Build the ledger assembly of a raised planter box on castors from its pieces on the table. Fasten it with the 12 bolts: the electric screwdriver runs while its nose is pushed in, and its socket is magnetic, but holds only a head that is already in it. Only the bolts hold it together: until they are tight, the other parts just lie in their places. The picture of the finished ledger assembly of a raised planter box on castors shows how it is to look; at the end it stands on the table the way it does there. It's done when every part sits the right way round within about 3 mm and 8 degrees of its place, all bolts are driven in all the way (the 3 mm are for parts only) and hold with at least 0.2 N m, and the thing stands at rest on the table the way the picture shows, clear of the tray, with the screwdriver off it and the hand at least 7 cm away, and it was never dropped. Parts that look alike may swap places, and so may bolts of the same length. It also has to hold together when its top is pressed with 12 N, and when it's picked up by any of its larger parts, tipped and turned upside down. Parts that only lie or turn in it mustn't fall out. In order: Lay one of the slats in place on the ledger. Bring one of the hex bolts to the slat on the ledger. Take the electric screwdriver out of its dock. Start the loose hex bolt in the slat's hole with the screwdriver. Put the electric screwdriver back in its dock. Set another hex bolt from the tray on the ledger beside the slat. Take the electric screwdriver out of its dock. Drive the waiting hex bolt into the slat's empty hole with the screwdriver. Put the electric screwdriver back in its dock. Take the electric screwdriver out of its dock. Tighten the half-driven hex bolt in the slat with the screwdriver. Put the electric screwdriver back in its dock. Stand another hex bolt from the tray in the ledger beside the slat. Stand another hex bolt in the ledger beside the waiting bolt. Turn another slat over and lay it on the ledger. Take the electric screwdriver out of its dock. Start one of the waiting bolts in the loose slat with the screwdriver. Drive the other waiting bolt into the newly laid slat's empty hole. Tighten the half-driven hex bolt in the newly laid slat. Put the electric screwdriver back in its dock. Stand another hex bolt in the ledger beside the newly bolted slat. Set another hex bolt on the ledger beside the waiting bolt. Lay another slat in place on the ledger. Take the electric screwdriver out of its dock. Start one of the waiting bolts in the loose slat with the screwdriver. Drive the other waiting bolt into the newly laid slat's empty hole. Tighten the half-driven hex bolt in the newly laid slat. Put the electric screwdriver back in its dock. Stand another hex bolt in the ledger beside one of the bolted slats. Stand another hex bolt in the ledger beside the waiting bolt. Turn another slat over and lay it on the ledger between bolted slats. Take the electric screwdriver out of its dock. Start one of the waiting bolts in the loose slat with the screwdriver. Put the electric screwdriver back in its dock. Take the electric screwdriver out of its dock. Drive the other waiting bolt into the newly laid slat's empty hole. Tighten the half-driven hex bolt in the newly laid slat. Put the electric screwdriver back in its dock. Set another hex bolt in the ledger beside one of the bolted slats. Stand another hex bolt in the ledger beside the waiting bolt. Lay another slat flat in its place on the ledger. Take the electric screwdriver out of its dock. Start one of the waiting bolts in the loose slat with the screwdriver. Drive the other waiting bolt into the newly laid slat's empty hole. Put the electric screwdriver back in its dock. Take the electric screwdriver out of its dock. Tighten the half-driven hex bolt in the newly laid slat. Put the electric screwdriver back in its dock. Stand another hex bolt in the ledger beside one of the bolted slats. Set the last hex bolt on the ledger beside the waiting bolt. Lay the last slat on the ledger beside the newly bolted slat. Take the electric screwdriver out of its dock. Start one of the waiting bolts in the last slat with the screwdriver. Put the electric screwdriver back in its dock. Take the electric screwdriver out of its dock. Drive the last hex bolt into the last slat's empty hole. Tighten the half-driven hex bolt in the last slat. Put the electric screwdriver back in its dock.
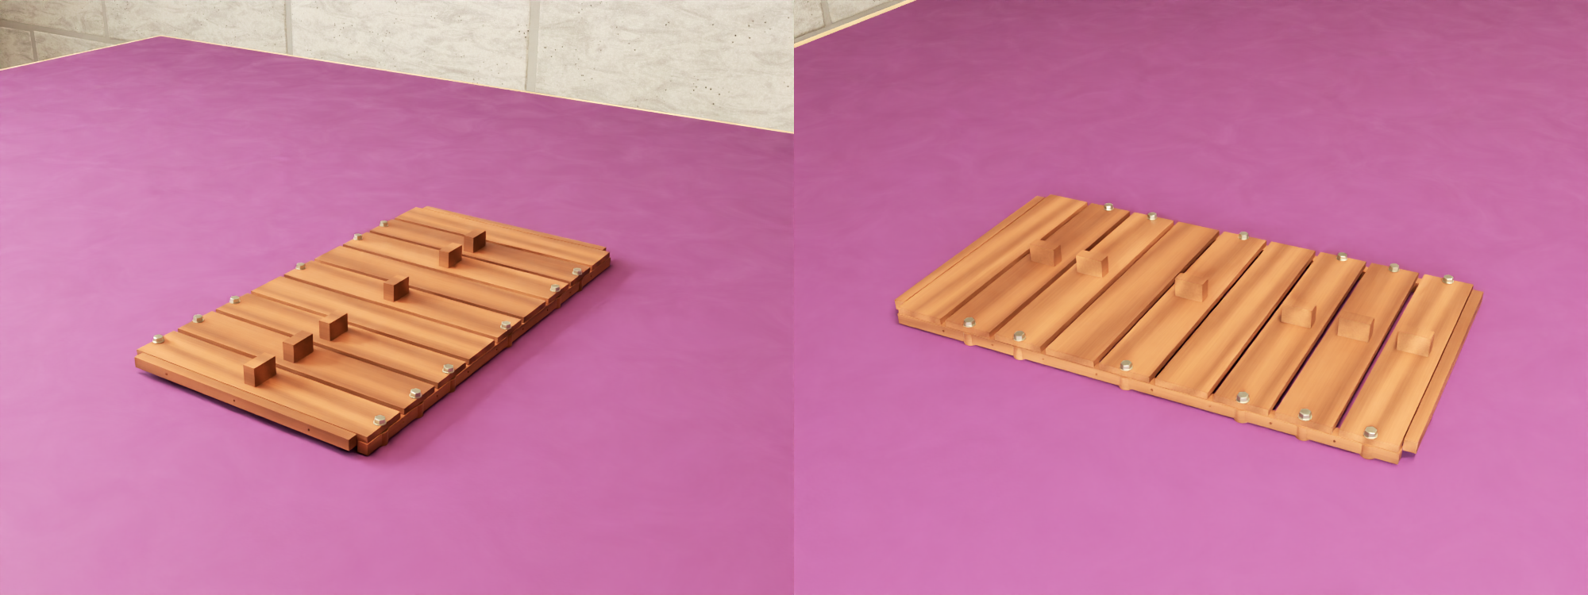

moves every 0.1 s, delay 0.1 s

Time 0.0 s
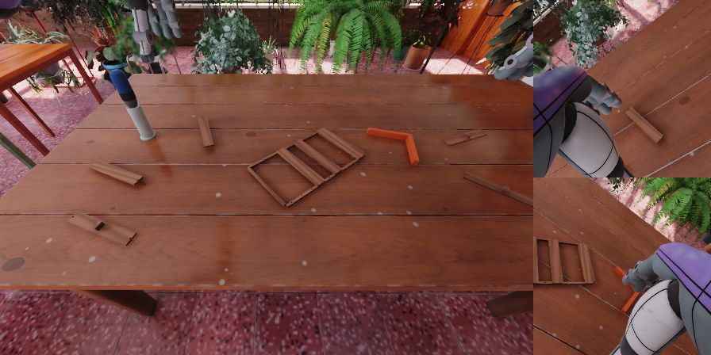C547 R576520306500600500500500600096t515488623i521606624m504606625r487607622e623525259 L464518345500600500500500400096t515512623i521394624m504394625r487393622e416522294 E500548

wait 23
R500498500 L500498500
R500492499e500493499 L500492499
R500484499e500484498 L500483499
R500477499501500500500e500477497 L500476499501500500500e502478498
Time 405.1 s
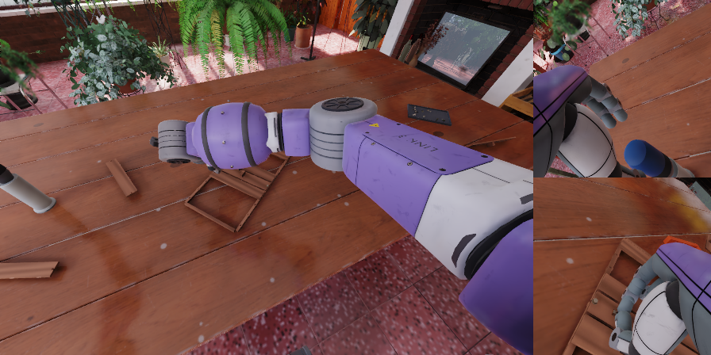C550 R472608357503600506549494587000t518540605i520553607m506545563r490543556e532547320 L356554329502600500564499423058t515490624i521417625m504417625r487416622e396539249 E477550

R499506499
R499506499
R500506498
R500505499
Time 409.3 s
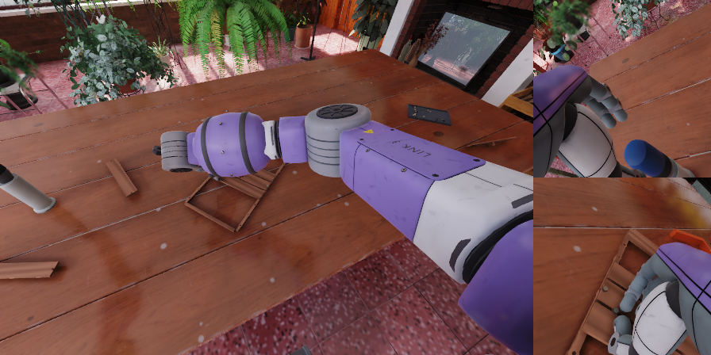C550 R472613357503600506549494587000t517536606i519558608m506543574r490540566e531549319 L356554329502600500564499423058t515490624i521417625m504417625r487416622e396539249 E477550

hold
R500500499
R500499498t500499500i500501500
R500495498
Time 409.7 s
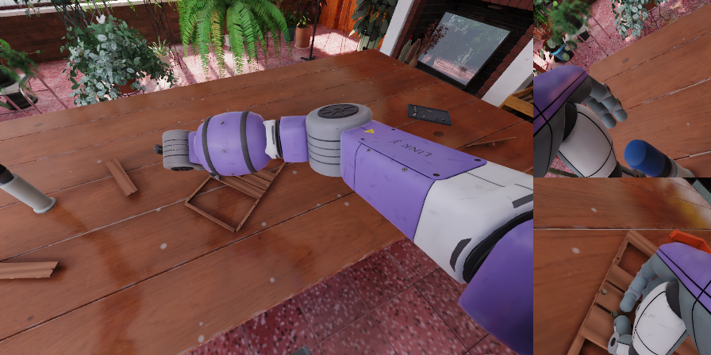C550 R472613357503600506549494587000t517536607i519558608m506543574r490540566e531549319 L356554329502600500564499423058t515490624i521417625m504417625r487416622e396539249 E477550

R500491499t500498500i500502500
R503488499
R506487498499500500500t500498500i499502500
R508487497t500498500
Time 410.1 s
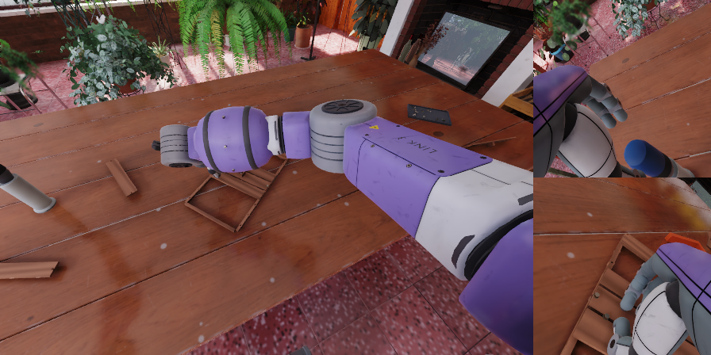C550 R473609356503600506549494587002t517534607i519560608m506544574r490540566e532548320 L356554329502600500564499423058t515490624i521417625m504417625r487416622e396539249 E477550

R507489497
R505493498
hold
R500500500500500500500
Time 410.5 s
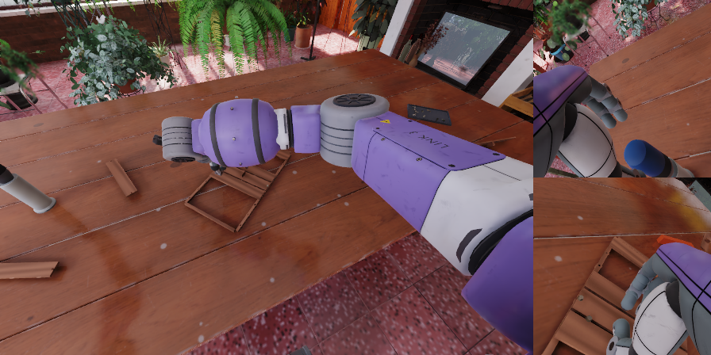C550 R475605355503600505548494587004t517533607i518561608m506544574r490540566e536546321 L356554329502600500564499423058t515490624i521417625m504417625r487416622e396539249 E477550

R500500500
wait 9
R501493503500499500500
R504485508500497500500
R511482521500494500500e515484507
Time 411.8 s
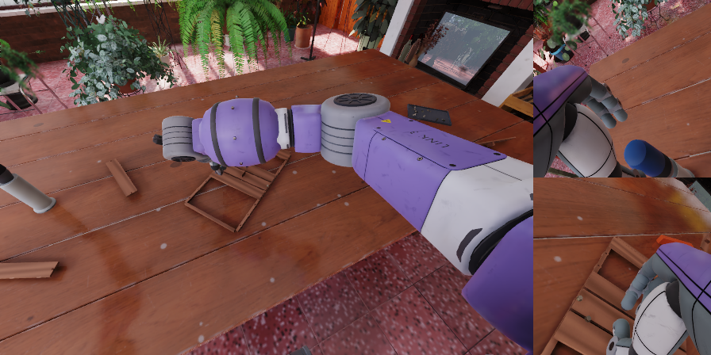C550 R476605355503600505548494587005t517533607i518561608m506544574r490540566e536545321 L356554329502600500564499423058t515490624i521417625m504417625r487416622e396539249 E477550

R517483533500490500500
R520483541500488500500
R520484542500488501500
R520484543501488501500
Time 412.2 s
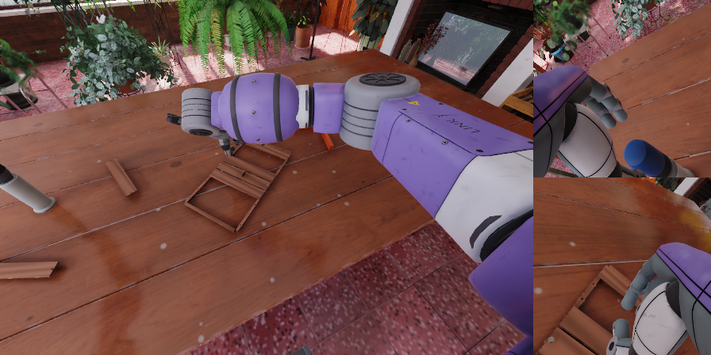C550 R481597366502600505538494592005t517533607i518561608m506544574r490540566e545539324 L356554329502600500564499423058t515490624i521417625m504417625r487416622e396539249 E477550

R521484544501487500500
R521485542501487500500e517488501
R523486542501487501500
R526491539501486501500
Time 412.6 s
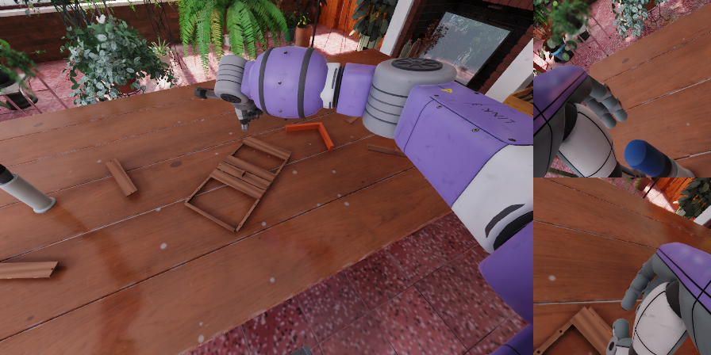C550 R489590385501600506520494598005t517533607i518561608m506544574r490540566e553534325 L356554329502600500564499423058t515490624i521417625m504417625r487416622e396539249 E477550

R531494538501484500500
R535498535501483500500
R539500531501482501500e522498497
R543501521501482501500
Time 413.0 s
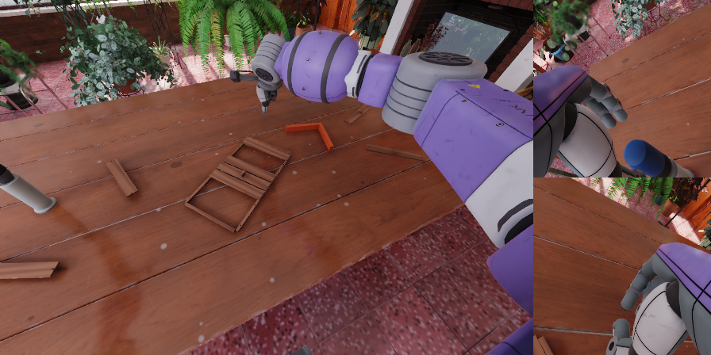C550 R503587403500600507495493600005t517533607i518561608m506544574r490540566e561533325 L356554329502600500564499423058t515490624i521417625m504417625r487416622e396539249 E477550

R546500509501481500500
R547502498500481500500
R547502491500482501500
R545505485501483501500
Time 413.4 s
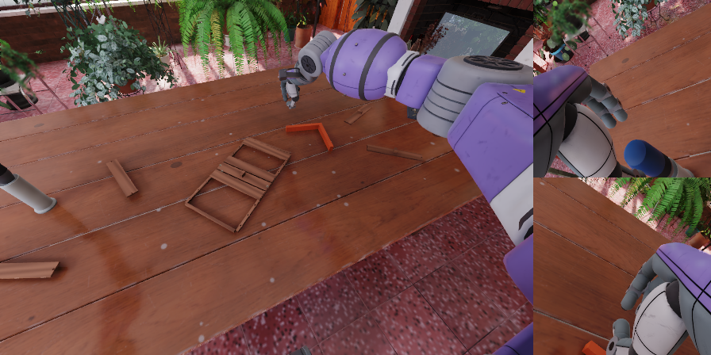C550 R522587408498600507468493595005t517533607i518561608m506544574r490540566e575534321 L356554329502600500564499423058t515490624i521417625m504417625r487416622e396539249 E477550

R545510480500484500500
R545512478500485500500
R544512478500485500500
R543512478500485500500
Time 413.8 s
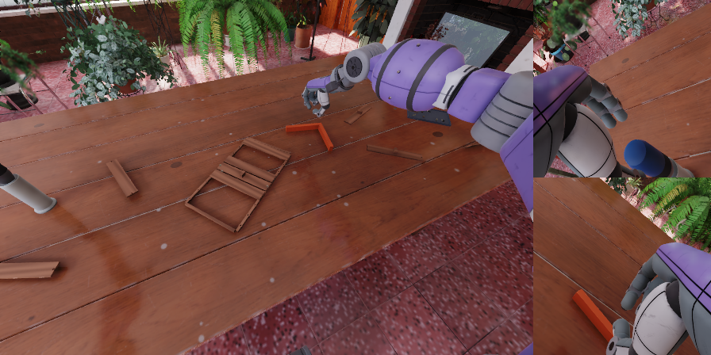C550 R541591401496600507447491584005t517533607i518561608m506544574r490540566e592535313 L356554329502600500564499423058t515490624i521417625m504417625r487416622e396539249 E477550

R540512479499486500500
R533510483499489500500
R525507487500492500500
R513504493500496500500
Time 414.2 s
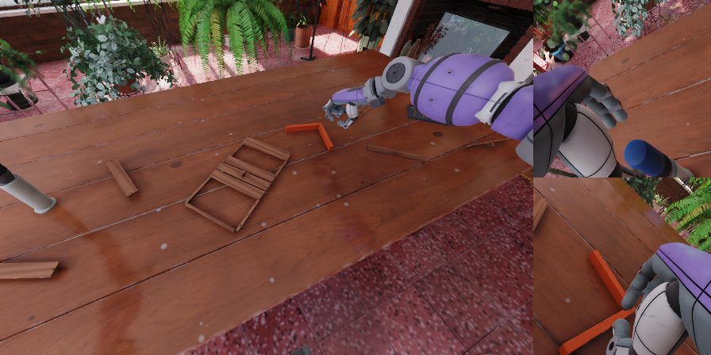C550 R558595392494600507432491573005t517533607i518561608m506544574r490540566e602536305 L356554329502600500564499423058t515490624i521417625m504417625r487416622e396539249 E477550

hold
hold
R500500500
hold
